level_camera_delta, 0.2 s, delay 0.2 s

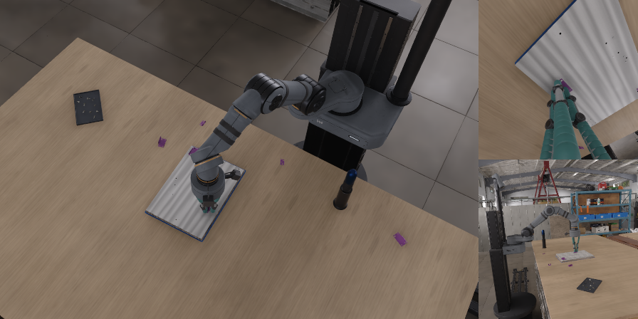R -74 1445 733, -2 100 1, -89 -2 45, 13. Base. Camera 1475, 1 84 54, 100 -2 0

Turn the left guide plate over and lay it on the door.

R500487500500500500499
